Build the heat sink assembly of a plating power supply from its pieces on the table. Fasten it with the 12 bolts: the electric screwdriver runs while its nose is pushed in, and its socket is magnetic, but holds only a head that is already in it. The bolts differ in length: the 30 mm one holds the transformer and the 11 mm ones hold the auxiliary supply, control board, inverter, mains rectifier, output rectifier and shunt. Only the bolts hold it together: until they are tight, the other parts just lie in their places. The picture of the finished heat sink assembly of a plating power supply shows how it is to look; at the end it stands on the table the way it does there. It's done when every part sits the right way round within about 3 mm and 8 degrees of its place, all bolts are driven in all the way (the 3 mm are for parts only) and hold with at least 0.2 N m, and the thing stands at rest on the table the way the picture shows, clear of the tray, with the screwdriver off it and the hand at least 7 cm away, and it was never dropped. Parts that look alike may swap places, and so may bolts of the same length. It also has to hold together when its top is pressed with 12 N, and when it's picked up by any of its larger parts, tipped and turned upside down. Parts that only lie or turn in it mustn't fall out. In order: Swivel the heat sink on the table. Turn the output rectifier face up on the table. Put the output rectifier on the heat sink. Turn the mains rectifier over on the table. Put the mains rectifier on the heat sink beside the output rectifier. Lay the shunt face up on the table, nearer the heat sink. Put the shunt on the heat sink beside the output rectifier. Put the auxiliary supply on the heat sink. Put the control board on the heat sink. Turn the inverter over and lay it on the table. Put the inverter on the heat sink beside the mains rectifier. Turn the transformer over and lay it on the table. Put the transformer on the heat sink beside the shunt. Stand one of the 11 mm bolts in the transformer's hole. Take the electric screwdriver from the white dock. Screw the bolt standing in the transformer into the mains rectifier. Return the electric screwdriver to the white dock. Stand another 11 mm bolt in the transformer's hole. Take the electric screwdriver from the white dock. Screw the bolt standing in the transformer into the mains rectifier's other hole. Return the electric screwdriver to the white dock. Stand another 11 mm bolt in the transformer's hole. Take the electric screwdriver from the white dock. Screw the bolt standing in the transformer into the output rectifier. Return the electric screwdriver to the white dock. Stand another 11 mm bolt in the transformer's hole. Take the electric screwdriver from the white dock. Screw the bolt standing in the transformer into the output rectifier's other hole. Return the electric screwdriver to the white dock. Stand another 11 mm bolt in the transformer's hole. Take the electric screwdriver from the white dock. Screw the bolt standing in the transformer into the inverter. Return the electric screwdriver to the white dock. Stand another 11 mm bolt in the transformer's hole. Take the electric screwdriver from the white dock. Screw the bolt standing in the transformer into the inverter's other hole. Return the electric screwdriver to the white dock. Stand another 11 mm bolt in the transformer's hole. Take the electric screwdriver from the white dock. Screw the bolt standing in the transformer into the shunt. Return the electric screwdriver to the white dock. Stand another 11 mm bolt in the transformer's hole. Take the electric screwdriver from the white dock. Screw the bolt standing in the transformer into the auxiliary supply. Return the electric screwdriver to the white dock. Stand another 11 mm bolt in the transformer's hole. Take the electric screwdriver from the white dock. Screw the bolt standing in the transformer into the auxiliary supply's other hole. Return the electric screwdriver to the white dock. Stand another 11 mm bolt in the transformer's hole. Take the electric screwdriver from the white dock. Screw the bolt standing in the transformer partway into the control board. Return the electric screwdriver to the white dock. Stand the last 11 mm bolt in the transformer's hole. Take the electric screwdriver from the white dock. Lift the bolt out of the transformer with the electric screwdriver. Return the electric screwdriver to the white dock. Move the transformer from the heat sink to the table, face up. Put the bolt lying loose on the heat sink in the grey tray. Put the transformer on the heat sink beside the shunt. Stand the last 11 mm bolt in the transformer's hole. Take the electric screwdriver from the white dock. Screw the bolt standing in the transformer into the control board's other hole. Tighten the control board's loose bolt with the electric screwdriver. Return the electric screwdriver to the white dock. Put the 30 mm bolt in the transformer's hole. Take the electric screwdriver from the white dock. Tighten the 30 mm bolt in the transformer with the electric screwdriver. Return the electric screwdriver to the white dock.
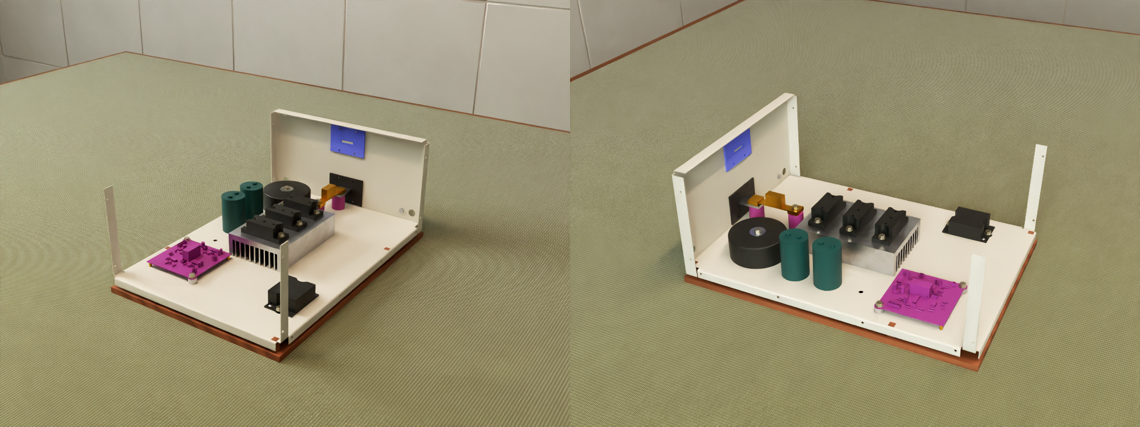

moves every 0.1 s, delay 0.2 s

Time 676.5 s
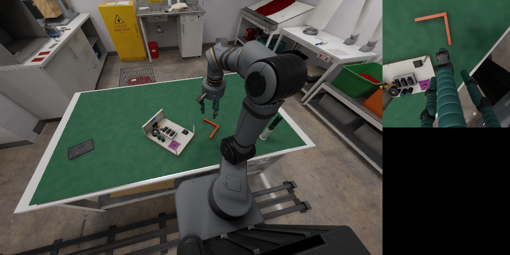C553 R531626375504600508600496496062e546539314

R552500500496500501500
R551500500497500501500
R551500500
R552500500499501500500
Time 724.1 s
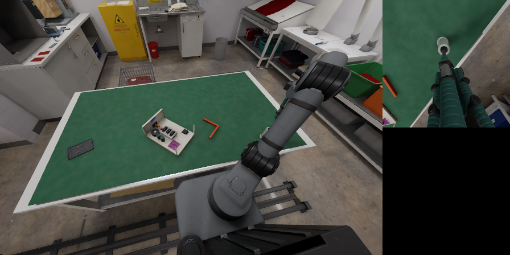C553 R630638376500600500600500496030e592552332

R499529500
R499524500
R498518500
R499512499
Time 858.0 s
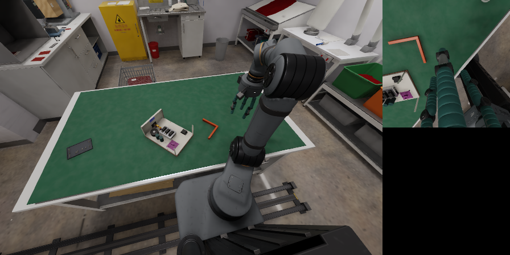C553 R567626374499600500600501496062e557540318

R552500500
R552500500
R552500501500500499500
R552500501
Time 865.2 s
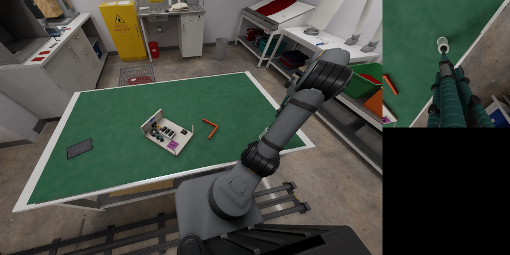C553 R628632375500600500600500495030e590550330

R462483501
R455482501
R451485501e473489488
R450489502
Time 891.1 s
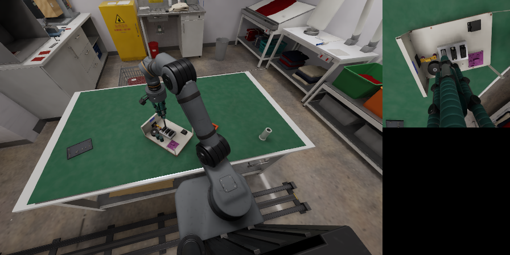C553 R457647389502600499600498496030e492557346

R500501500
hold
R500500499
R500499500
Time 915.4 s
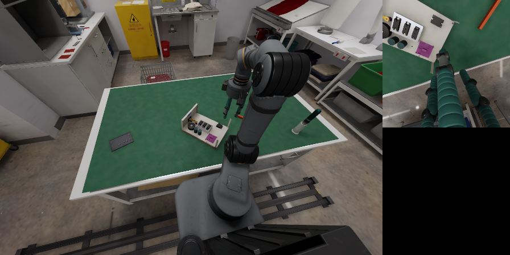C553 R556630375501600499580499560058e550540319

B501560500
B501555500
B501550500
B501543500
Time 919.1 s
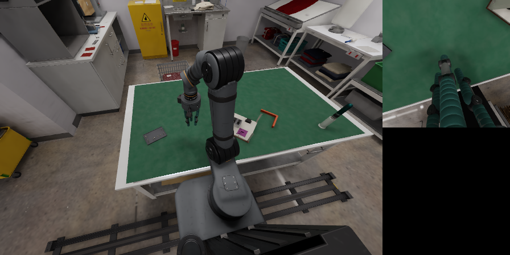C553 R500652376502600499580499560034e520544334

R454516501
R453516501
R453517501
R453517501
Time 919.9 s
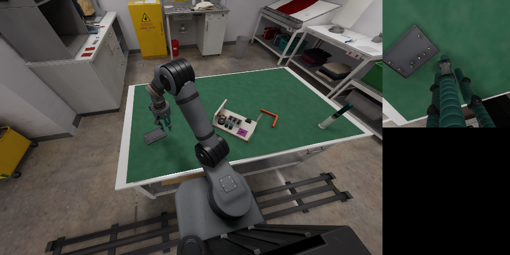C553 R462666377502600499580499559034e489557344

R454518502501499502500
R454517502
R458516502
R464514502
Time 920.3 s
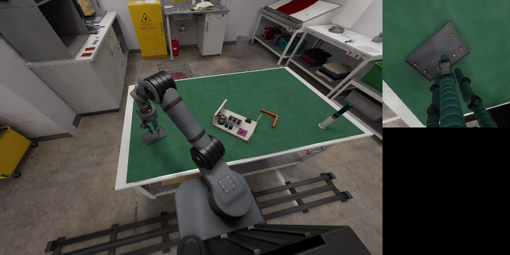C553 R438676377501600499580500560034e474568346

R474510502
R484506502
hold
R499500501
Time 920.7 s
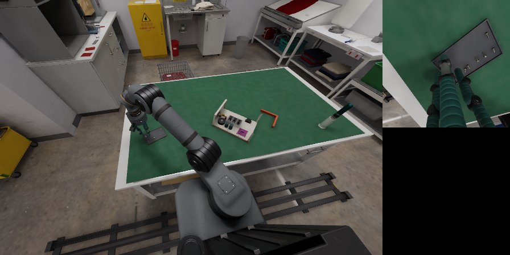C553 R424681377501600499580500560034e463580345

hold
hold
hold
hold
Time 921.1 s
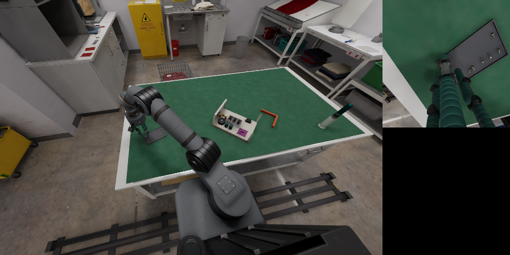C553 R421682377500600499580500560034e462581345

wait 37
R501502501
R502504502
R503506504
R504507504
R503507503
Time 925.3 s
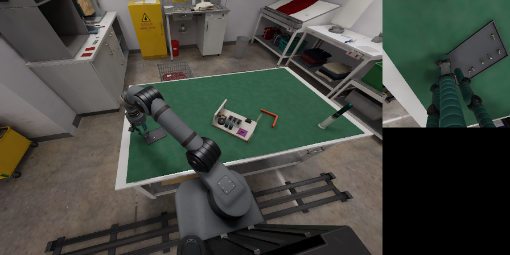C553 R421683378500600500580500560034e462582346

R501506501
R500504500
R501503500
R502501500
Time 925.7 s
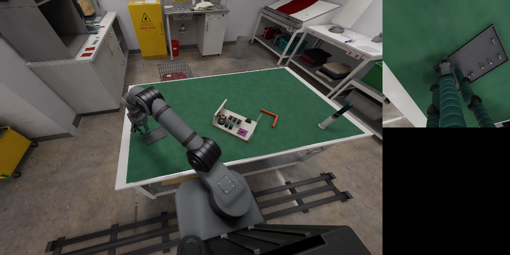C553 R423686379500600499580500560034e462583347

R503500500
R504500500
R505500500
R505500501
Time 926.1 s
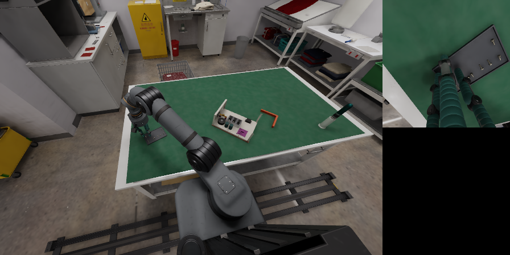C553 R423687379500600500580500560034e462583347

R505500501
R505500501
R505500501
R505500500
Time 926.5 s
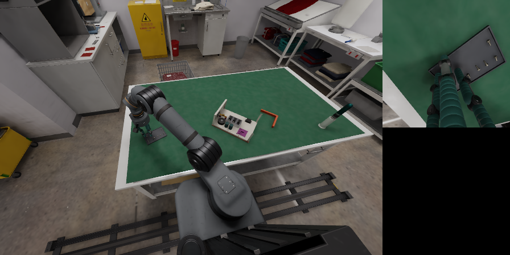C553 R426687379500600500580500560034e464582348

R505500500
R504500500
R504500500
R503499500
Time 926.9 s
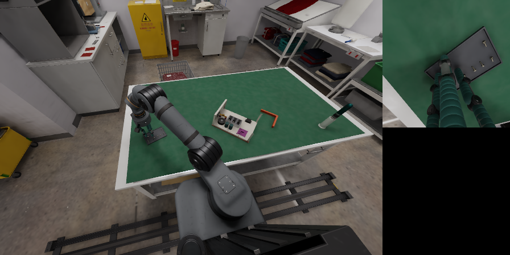C553 R428687380500600500580500560034e465581348

R501496499
R498494497
R496493496
R495494496
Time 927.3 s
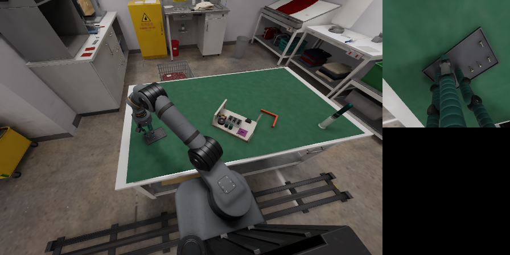C553 R429686380500600500580500560034e466579348

R496495497
hold
R499500499
hold
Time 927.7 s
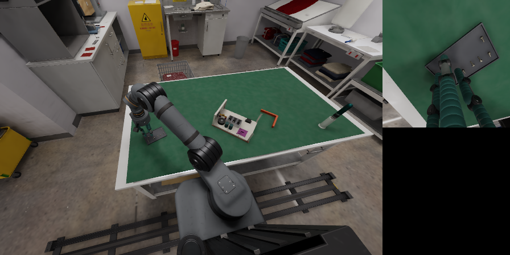C553 R427683378500600500580500560034e465578347

hold
hold
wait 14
R500500500500501500482
R500501500500502500500
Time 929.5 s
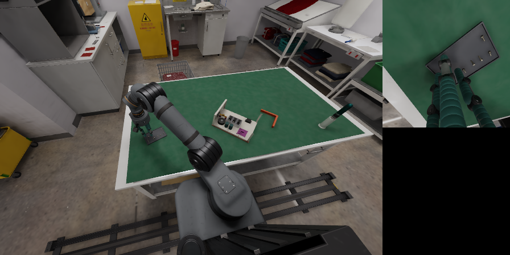C553 R427683378500600500580500560034e465578346

R500502500500503500500
R499504499500505500500
R499505499500506500500
R499505499500506500500
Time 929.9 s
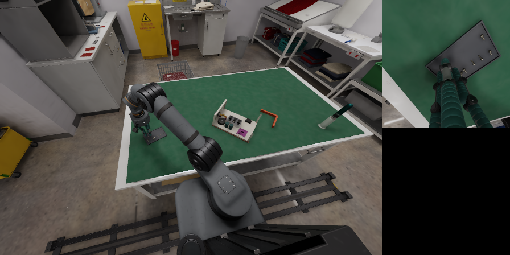C553 R427684378500600500582500557015e465578346

R500505500500505500500
R500505500500503500500
R500504500
R500503500
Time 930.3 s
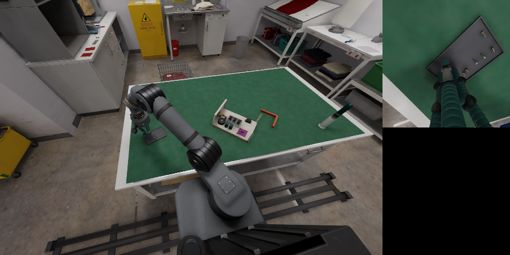C553 R427686377500600499587500550016e464580347

R500502500
R500502500
R500502500
R500502500
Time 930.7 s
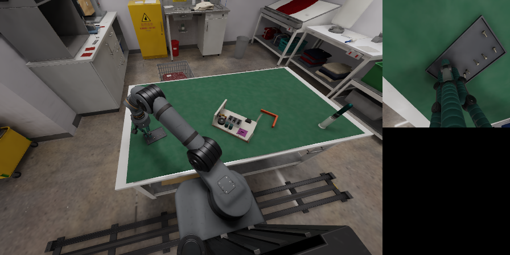C553 R427688377500600499587500550016e464580347

R500502500
R500502500
R500502500
R500500500
hold
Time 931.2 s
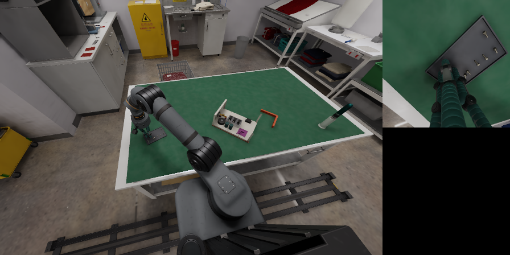C553 R426688377500600500587500550016e463581347

hold
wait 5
R500500500500501500491
hold
hold
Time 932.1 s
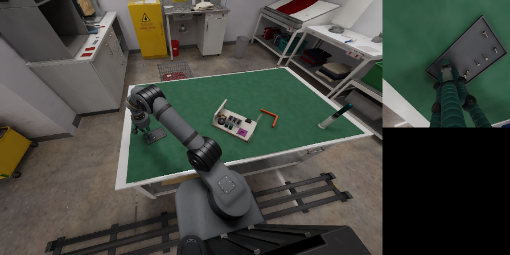C553 R427688377500600499587500550016e464581347

hold
hold
R500500500500500500497
hold
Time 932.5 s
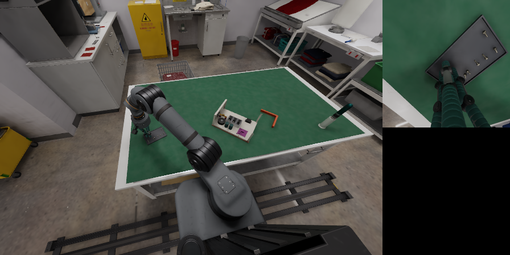C553 R427688377500600499587500549009e464581347

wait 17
R500499500
R500498500
R501494500
R501489500500502500500
R503480500500506500500
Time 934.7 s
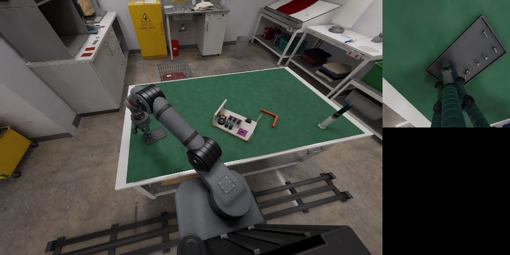C553 R427688377500600499587500549009e464581347

R505472500500510500500
R507464501500514500500
R509460501500518500500
R510457500499520500500
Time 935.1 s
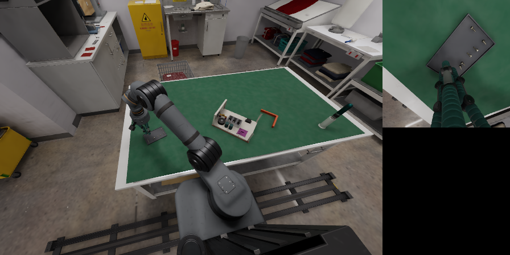C553 R428678377500600500592500539009e466575345

R510457500499520499500
R509461500500519499500
R507467500500516499500
R505477500499511499500
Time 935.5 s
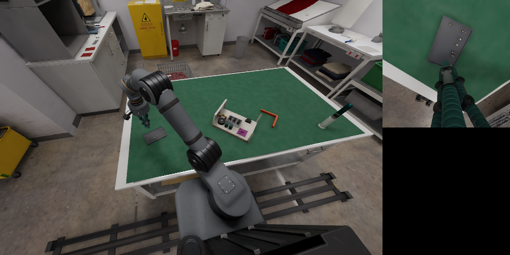C553 R432659378499600500599501510009e473565342

R503486500499507499500
R501494500
R500499499500501500500
hold
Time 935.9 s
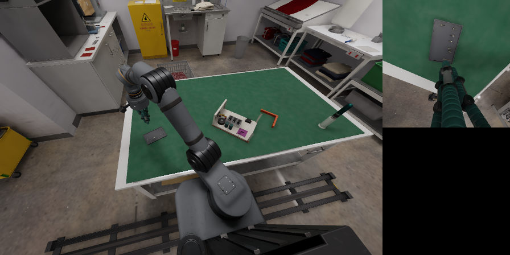C553 R434650378500600499600500495009e476560340

R500500500
hold
B500498500
B500491500
B500483500
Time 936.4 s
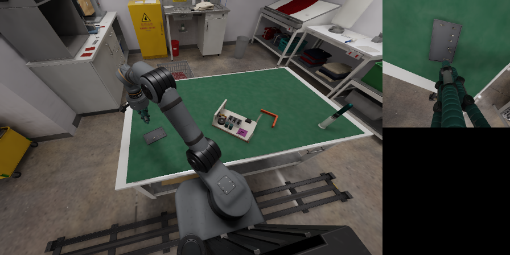C553 R434650378500600499600500494009e476560339

B500474500
B500466500
B499458500
B499452501
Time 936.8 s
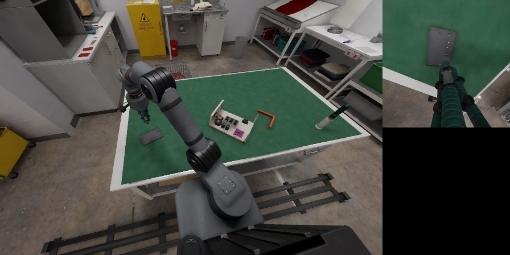C553 R435650378500600499600500494009e475560339

B500446501
B499441500
B499437500
B499434500
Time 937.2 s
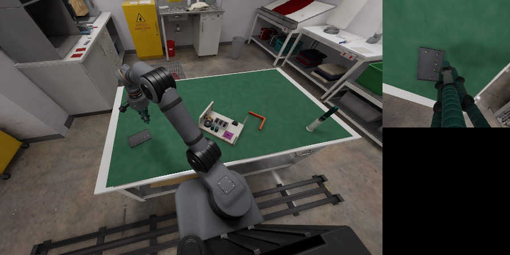C553 R435650378500600499600500494009e473560339

B499432501
B499431501
B499431500
B499433500
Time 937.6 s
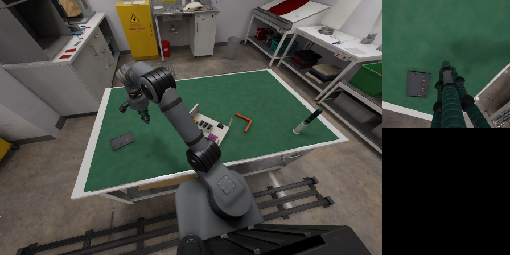C553 R434650378500600499600500494009e472560339

B498435500
B499438501
B500442501
B499448500
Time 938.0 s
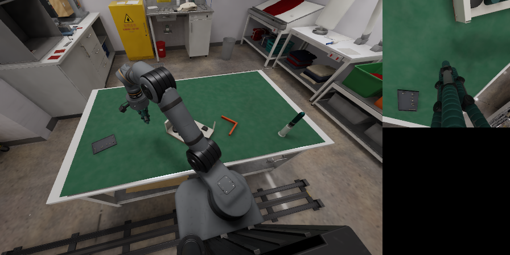C553 R434650378500600499600500494009e473560339

B499454500
B499461500
B499468500
B500476500
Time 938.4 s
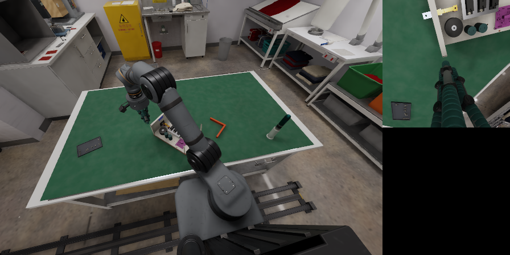C553 R434649378499600499600500494009e474560339

B500485500
B500493500
hold
hold
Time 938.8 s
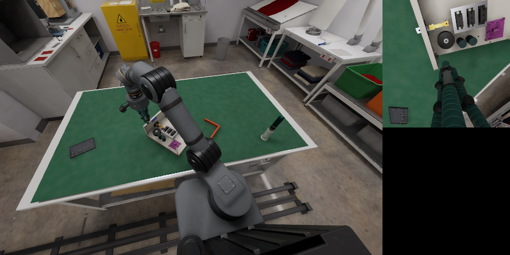C553 R434650378499600499600501494009e475560339

hold
hold
hold
hold
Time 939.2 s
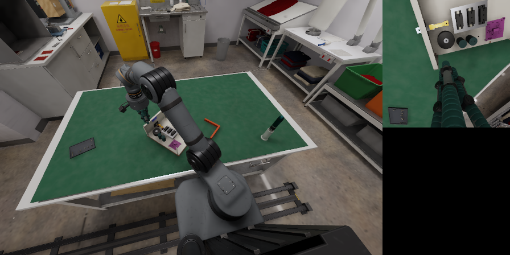C553 R434650378500600499600500494009e476560340

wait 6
R500500500501500499500
R501500499503500498500
R501500497507500495500
R502500495514500491500
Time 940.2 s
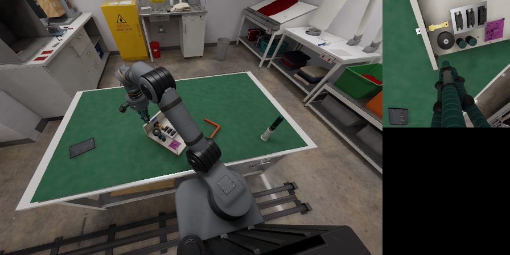C553 R434650378501600500600499494009e476560339

R502500494521500486500
R502499495526500482500
R501498498530500480500
R503498502531500480500
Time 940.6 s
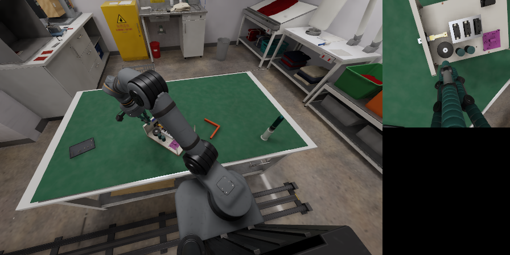C553 R436650376516596524599485492009e471558330

R504500504528500482500
R506506507523500485500
R507513508517499489500
R506521508511499493500
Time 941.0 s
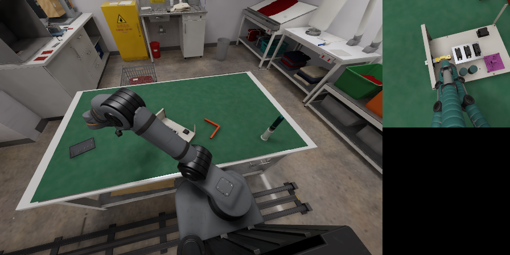C553 R438650377540570559591464481009e456563317

R504526506506500496500
R503528505503500498500
R504528504502500499500
R504525504
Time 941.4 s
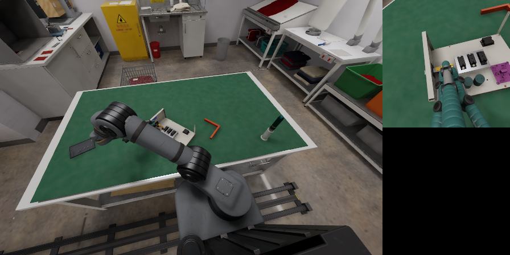C553 R440659380546557568588459476009e446574316

R503521504501500500500
R501515503
R500509501500499500500
hold
